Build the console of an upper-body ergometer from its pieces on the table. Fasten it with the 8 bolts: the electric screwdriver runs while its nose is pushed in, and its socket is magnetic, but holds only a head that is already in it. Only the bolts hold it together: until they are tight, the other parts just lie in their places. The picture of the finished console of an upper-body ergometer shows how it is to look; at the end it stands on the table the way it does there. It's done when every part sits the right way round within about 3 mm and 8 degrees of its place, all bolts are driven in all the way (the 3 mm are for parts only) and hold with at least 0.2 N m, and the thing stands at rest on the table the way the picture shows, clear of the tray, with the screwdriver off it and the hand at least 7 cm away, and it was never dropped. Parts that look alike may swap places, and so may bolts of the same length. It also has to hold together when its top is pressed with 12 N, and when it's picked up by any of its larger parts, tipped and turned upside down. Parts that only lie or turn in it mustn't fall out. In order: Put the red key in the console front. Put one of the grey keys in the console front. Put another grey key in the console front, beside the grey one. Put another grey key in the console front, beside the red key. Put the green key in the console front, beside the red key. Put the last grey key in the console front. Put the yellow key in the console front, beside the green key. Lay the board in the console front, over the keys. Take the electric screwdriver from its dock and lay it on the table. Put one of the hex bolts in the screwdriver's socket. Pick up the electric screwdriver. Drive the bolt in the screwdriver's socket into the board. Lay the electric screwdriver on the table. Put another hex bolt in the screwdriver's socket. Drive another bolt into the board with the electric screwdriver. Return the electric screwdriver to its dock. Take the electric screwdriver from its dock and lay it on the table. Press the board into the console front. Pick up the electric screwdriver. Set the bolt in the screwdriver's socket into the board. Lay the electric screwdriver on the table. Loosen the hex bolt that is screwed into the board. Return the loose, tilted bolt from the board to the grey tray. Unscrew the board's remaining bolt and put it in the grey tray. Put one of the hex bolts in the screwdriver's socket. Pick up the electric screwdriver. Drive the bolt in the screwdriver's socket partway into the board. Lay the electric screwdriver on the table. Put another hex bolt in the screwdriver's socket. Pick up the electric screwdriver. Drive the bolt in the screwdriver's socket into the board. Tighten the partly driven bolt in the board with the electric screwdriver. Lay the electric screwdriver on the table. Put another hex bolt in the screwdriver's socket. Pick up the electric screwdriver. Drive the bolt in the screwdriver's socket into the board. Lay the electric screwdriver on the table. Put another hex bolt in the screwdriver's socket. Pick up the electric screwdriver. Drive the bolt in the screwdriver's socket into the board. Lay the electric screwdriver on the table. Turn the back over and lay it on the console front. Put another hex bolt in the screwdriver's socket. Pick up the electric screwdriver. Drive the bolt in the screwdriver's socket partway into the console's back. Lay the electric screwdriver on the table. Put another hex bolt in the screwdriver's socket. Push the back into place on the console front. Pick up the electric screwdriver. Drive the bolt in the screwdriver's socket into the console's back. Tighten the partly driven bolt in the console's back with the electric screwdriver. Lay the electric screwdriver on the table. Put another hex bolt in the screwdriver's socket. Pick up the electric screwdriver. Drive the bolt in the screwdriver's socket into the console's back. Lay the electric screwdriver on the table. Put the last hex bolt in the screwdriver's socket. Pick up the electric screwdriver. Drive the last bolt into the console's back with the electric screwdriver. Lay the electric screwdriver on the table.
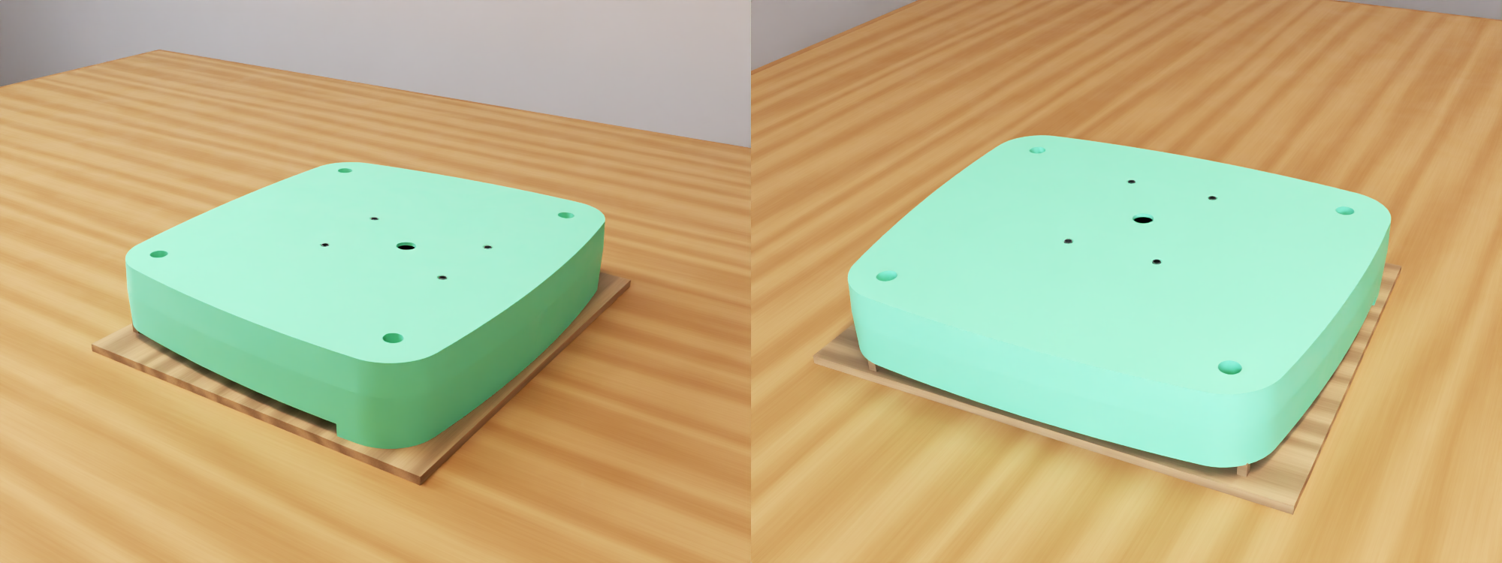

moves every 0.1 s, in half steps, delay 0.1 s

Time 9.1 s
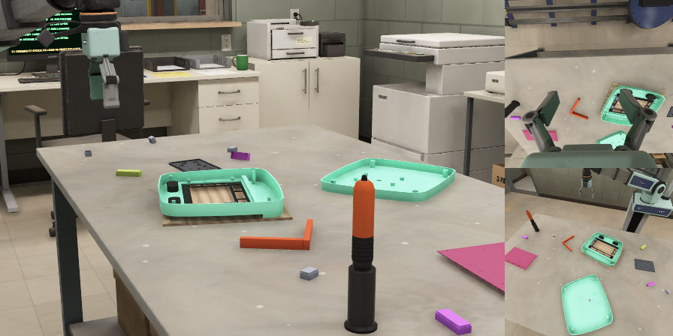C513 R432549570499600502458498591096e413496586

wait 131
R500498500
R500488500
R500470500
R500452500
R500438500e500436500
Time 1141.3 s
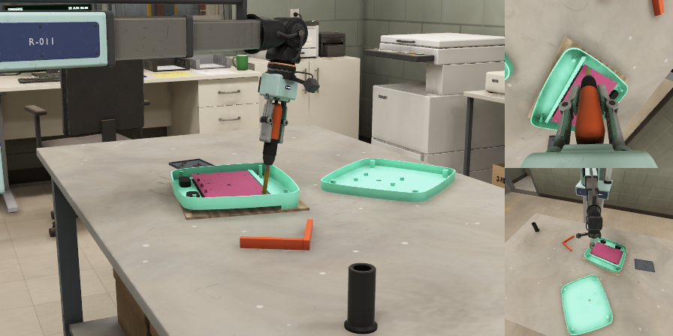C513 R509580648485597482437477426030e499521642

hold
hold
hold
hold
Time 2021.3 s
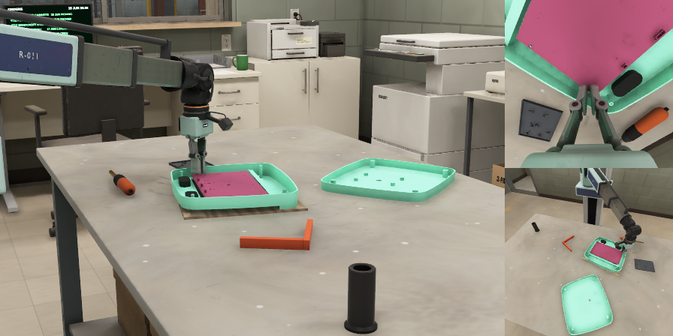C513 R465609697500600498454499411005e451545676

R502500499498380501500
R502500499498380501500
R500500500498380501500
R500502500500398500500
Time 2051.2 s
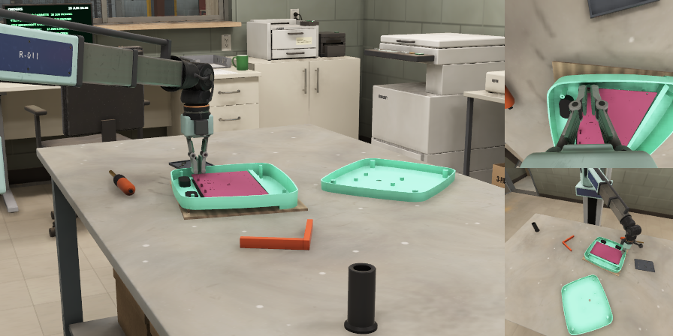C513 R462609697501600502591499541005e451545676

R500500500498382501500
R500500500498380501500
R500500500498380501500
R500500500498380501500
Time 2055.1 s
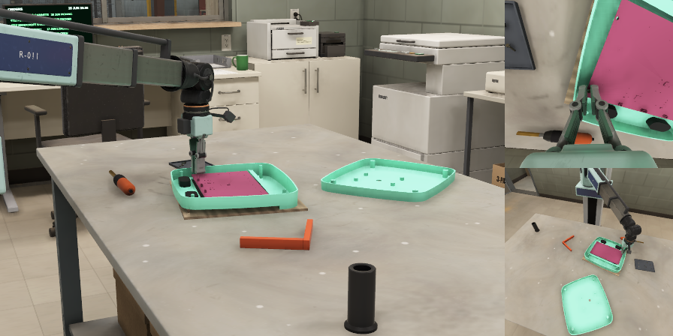C513 R463608698501600499557499418005e451545676

R500498500
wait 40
R500502500
hold
hold
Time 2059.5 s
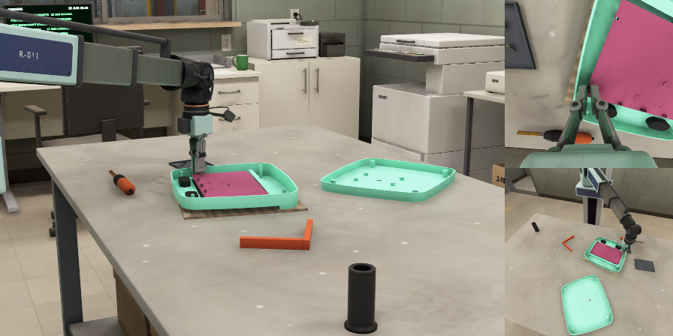C513 R463608698501600499557499418005e451545676

R500502500500500500504
hold
hold
hold
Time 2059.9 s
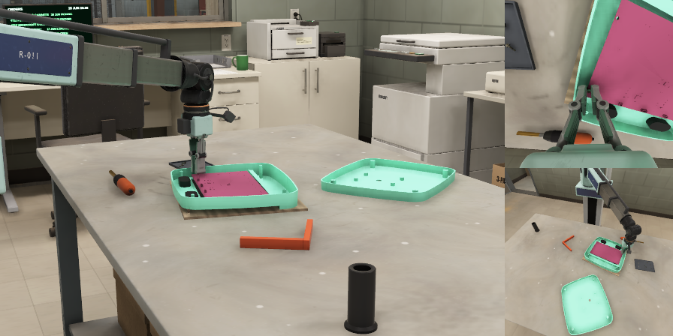C513 R463608698501600499557499418011e451545676

hold
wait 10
R500488500
R500474500
R499462498500502500500
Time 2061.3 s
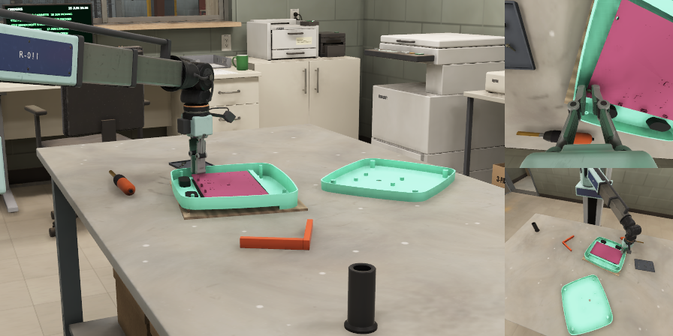C513 R463608698501600499557499418010e451545676

R500460496500506500500
R503470486500520500500
R507484474500538500500
R507496458500554500500
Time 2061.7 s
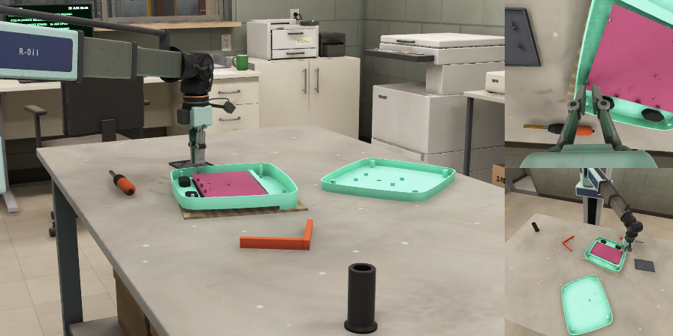C513 R463602697501600499555499417010e451539675

R507502452502564499504
R507504448502568499500
R509504447500570500500
R510504444500570500496
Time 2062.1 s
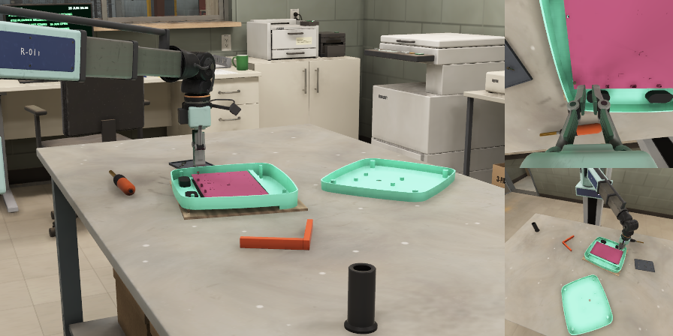C513 R465601689501600499521499402015e452539668

R510504443499570498500
R508502443499570498500
R507502446500570500500
R509502445500570500500
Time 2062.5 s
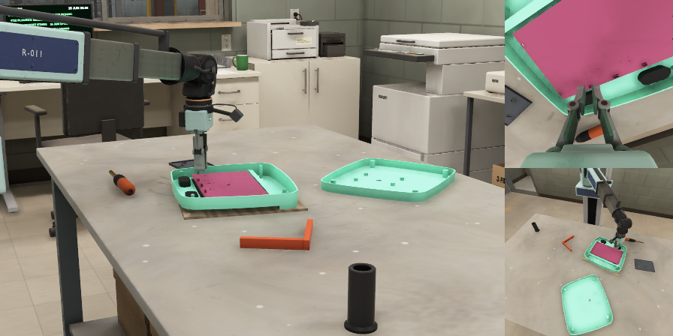C513 R467602679501600498479499402011e453539659

R508504443502570499500
R506504444502568499500
R506504444500568500505
R509504445500570500500
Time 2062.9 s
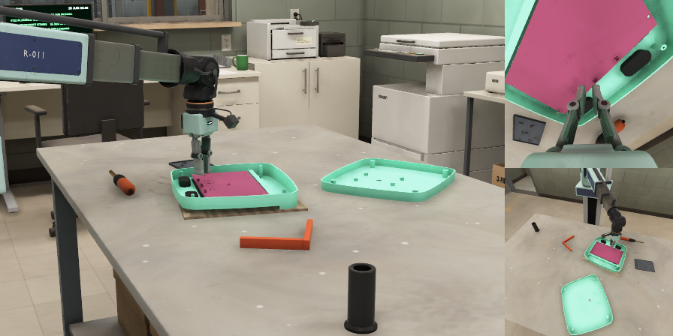C513 R469603669500600499441499419011e453540649

R509504447500570500500
R510504449499568498496
R510504449499566498500
R507504458500556500500
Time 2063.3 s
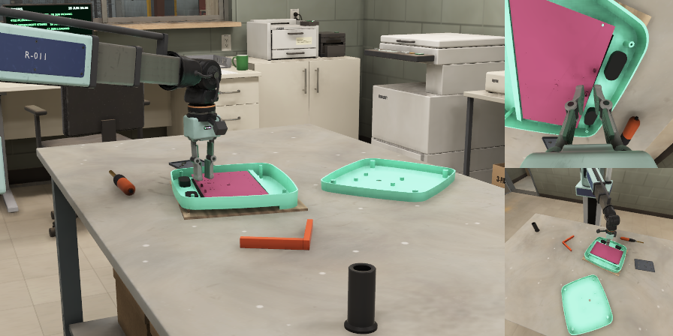C513 R471603659499600499413499450013e454540641

R505502468500542500500
R503500481500524500500
R503500492500512500500
hold
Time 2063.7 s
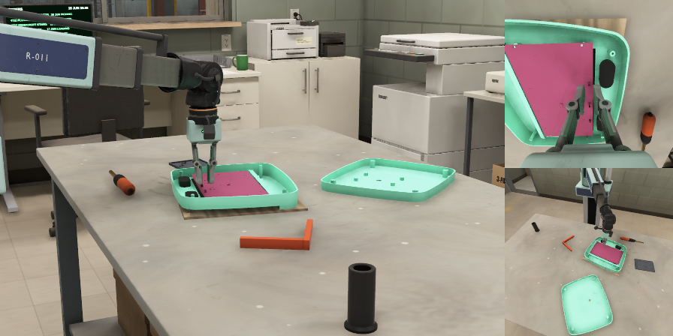C513 R472604653499600499403498476013e455540635

hold
hold
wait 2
R499506498
R497516499
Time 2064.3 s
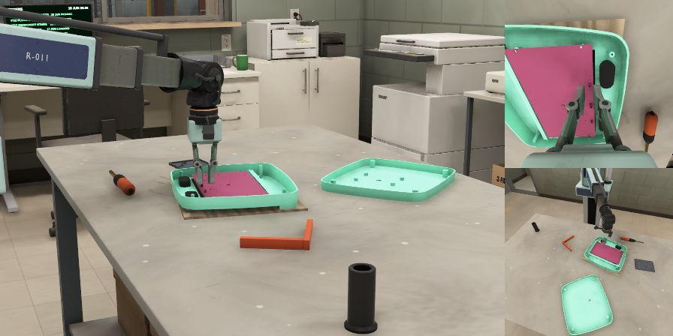C513 R472604652499600499403498478013e455540635

R497524499
R497526499
R497520499
R497514499
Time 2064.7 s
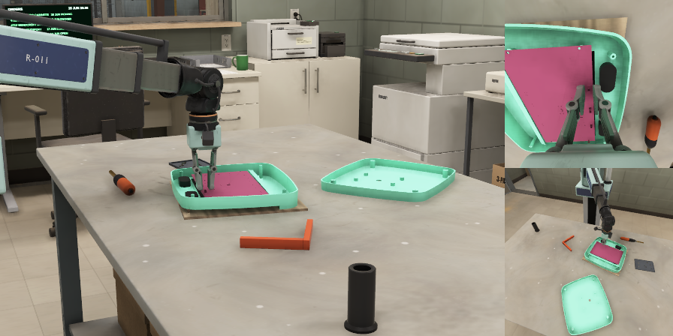C513 R472608652499600499403498478013e455543635

hold
R500504500
hold
hold
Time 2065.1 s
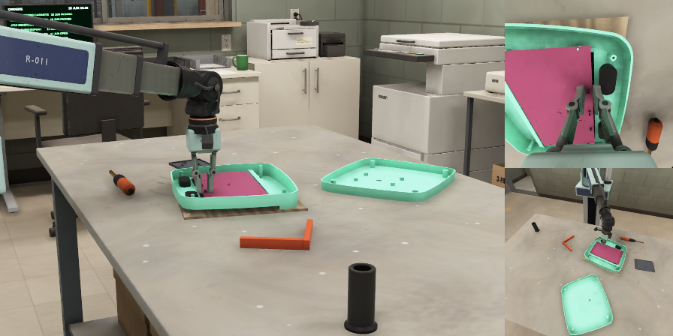C513 R471609652499600499403498478013e455545635

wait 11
R500500500500498500486
hold
hold
hold
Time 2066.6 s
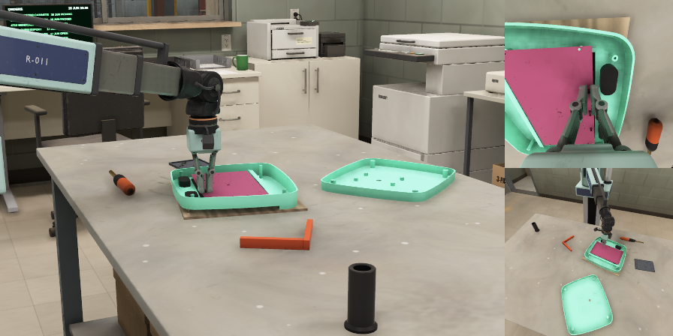C513 R472609652499600499403498477005e455545635

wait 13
R496500500
hold
hold
R495500498
R493500498
hold
hold
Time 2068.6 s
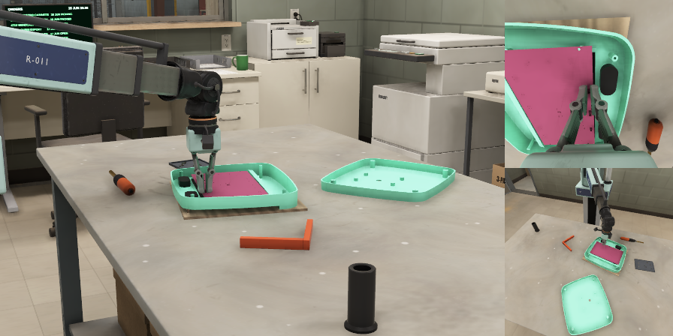C513 R471609652499600499403499477005e454545635

hold
hold
hold
hold
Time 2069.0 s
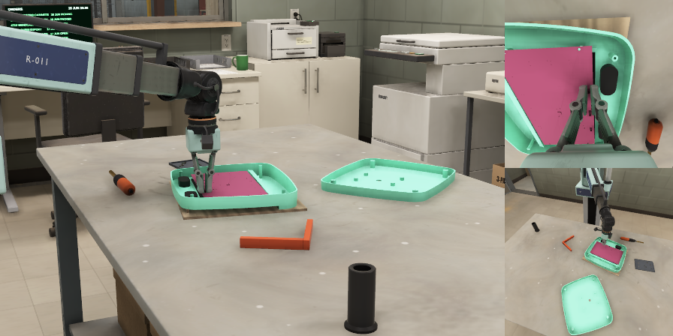C513 R471609652499600499403499477005e454545635

hold
hold
hold
hold
hold
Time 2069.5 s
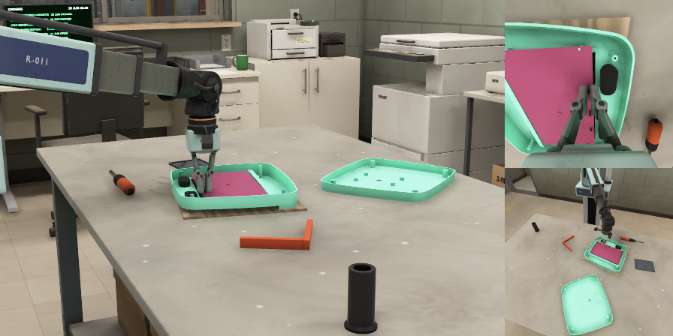C513 R471609652499600499403499477005e454545635

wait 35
R497500499
hold
R500500500
hold
hold
hold
hold
hold
hold
hold
hold
hold
hold
hold
R499500498
hold
R497498499
hold
hold
hold
hold
hold
hold
hold
hold
hold
hold
hold
hold
